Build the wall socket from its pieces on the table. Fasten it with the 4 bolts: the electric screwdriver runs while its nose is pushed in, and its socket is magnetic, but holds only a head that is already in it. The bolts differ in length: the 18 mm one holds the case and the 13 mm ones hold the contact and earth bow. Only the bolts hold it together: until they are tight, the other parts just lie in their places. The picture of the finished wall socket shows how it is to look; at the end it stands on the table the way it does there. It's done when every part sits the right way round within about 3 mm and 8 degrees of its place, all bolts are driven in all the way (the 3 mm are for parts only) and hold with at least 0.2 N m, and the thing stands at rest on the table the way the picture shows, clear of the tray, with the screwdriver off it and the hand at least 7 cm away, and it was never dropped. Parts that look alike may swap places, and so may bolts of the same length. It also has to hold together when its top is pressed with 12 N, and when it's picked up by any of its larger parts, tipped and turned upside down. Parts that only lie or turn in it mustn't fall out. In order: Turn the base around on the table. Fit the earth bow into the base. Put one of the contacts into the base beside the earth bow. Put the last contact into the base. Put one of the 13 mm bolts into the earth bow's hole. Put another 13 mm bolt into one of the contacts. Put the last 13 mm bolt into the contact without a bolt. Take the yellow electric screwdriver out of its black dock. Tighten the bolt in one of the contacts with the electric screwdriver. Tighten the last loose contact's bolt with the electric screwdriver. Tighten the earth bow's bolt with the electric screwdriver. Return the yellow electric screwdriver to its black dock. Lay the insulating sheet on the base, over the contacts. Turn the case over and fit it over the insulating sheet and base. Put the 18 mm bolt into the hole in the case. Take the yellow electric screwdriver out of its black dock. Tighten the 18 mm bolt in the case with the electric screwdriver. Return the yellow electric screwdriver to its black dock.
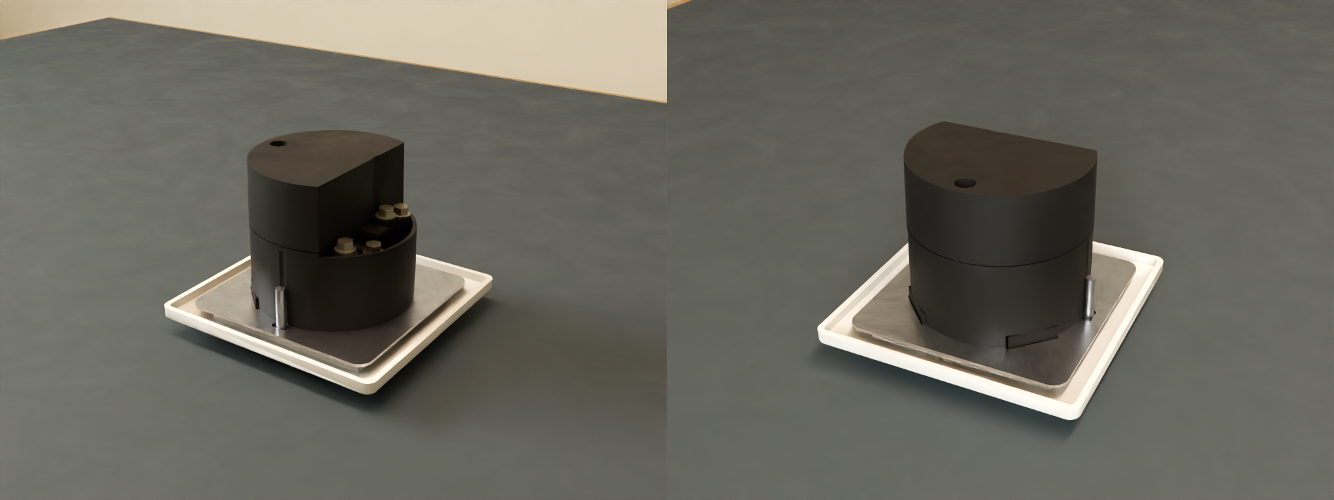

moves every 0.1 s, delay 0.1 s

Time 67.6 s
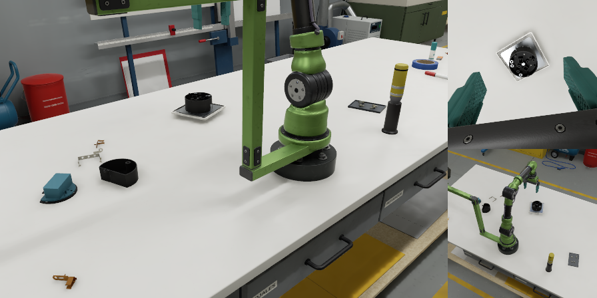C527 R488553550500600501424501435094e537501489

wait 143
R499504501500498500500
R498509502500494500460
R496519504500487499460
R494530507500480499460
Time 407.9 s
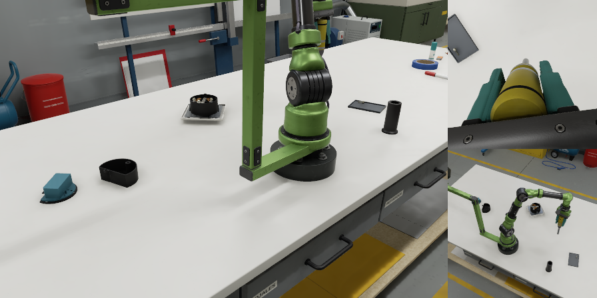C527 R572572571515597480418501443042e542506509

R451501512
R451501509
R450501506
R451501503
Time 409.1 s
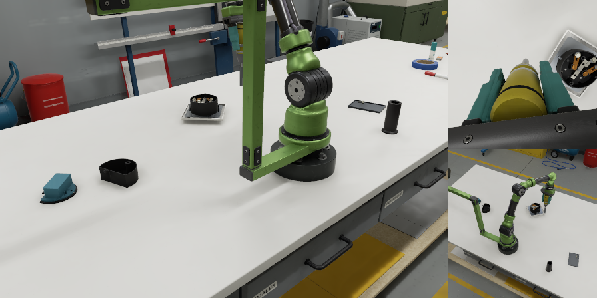C527 R510574571514597480417501444042e525510510

R456501482
R460500482500500500500
R465500482
R474500486
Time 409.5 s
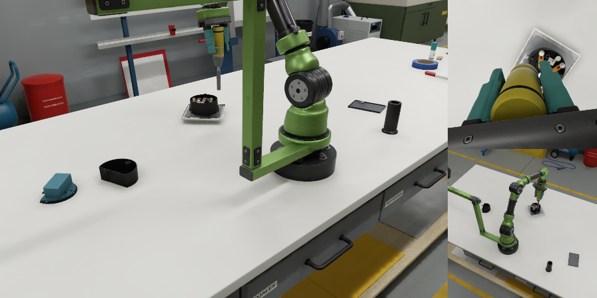C527 R491575563514597480417501444042e519511507

R483500490
R492499495
hold
R500499500
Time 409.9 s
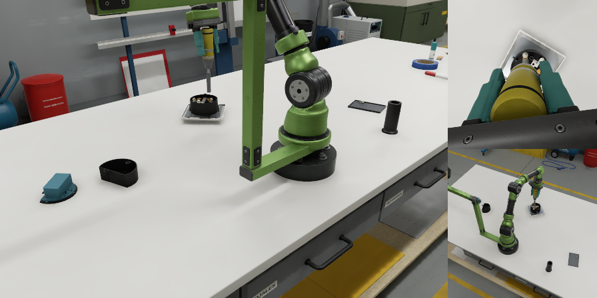C527 R485575560514597480417501444042e517511505

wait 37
R501500501499500500500
R503501502497500501500
R505503503496500502500
R506505503495500502500
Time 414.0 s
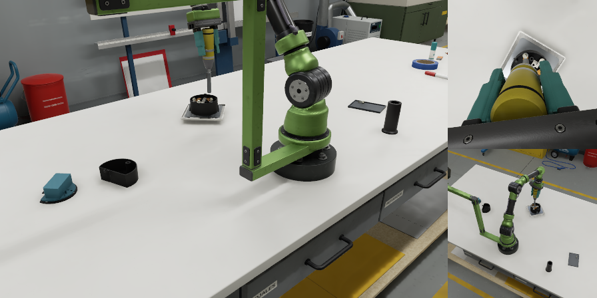C527 R486576560514597478417499444042e517512506

R505506502495500502500
R503505501
R502504500
hold
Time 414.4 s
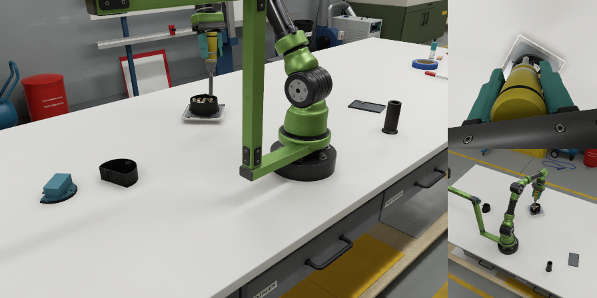C527 R488579561511595472417493444042e517513509

R500500500
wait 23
R499500500
R499502500
R500502500
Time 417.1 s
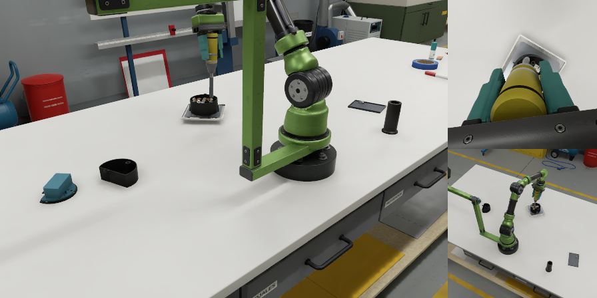C527 R488580561511595472417493444042e517513509

R500502500
R500502500
R500504500
R500505500
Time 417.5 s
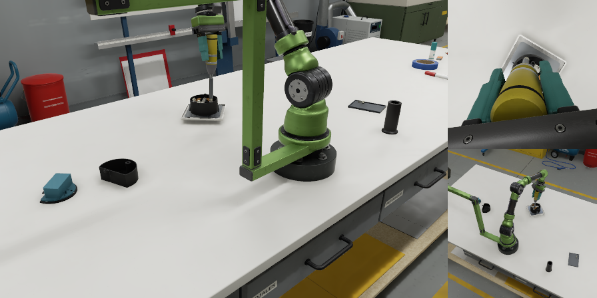C527 R488580561511595472417493444042e517513509

hold
R500504499
hold
hold
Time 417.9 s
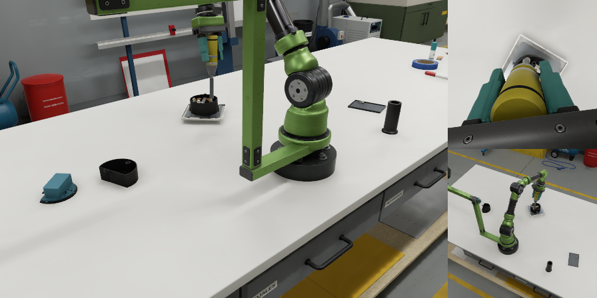C527 R488581561512595472417494444042e517513509

hold
R500502500500500500500
hold
hold
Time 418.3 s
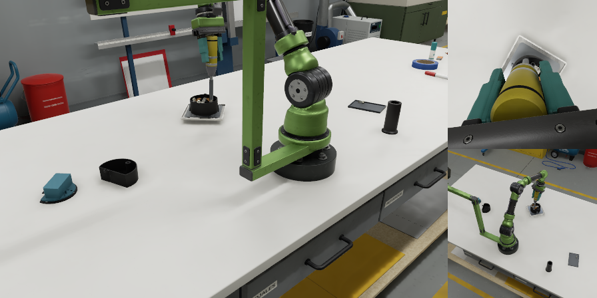C527 R488582561511595472418493444042e517513510

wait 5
R499501499502500499500e496499495
R499501497503500499500
R499501496504500498500
R498501496504500498500
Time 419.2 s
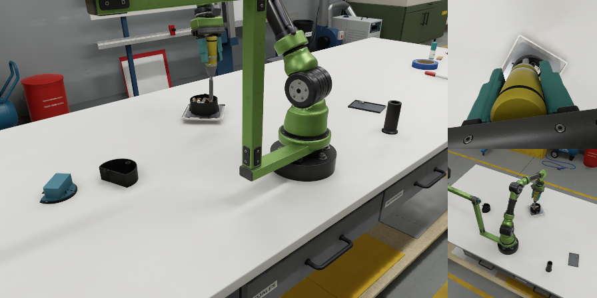C527 R487582560512596474418495444042e516513508

R498502496504500498500
R499502496504500499500
R499502497503500499500
hold
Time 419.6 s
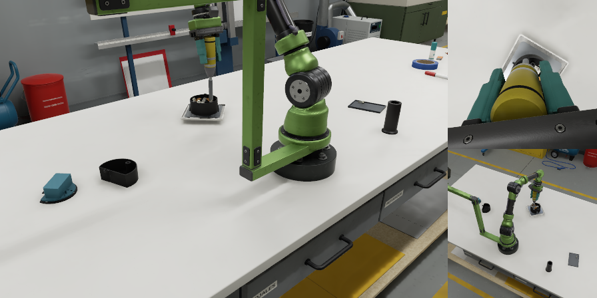C527 R486582558514597480417500444042e516511504

hold
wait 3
R500503500
hold
hold
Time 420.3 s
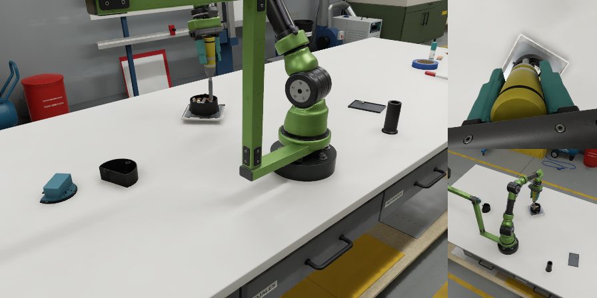C527 R486582558515597480417501444042e516511504

R500503500
hold
R501504500
hold
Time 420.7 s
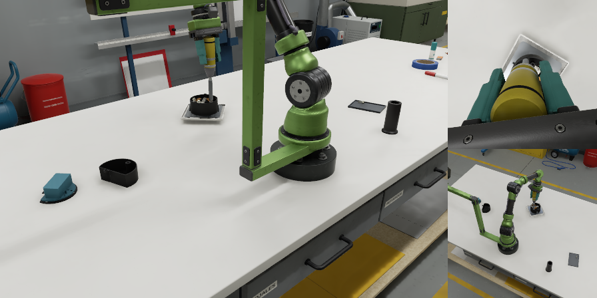C527 R486582558515597480417501444042e516511504

hold
R500503500501500500500
hold
hold
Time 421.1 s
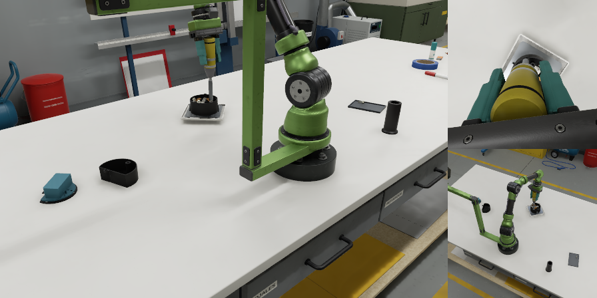C527 R486582558515597480417501443042e516511504

R500503501
hold
R500503500
hold
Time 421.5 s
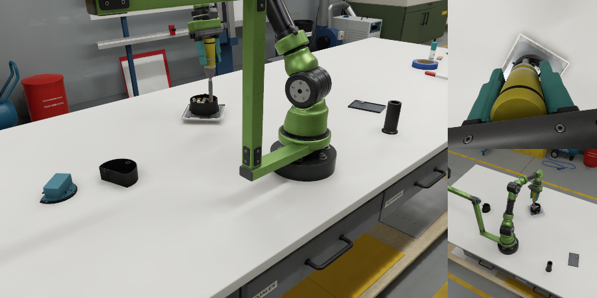C527 R486583558515597480418501443042e516511504

R500503500
hold
hold
R500503500
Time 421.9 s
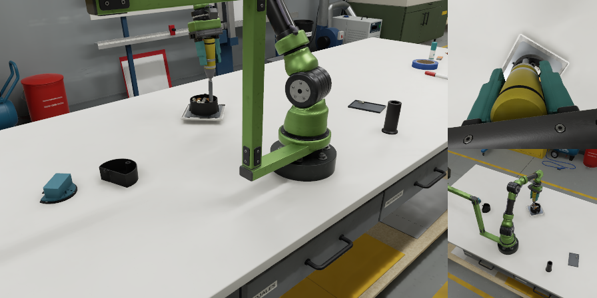C527 R486583558515597480417501444042e516511504

hold
hold
hold
hold
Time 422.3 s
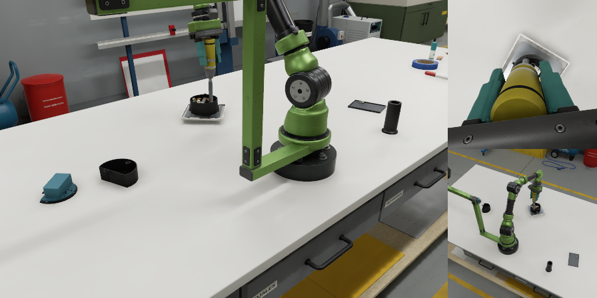C527 R486583558515597480417501444042e516511504

hold
hold
hold
hold
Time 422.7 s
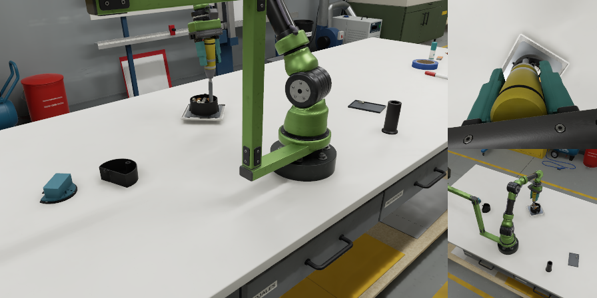C527 R486583558515597481418501443042e516511504

hold
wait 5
R500500501
R500498501
R500495501
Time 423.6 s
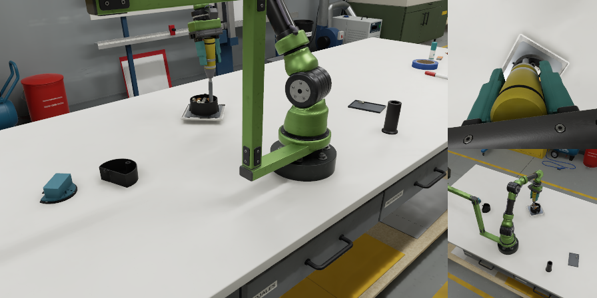C527 R486583558515597480418501443042e516511504

R499491501
R497486501
R492486502
R484488503
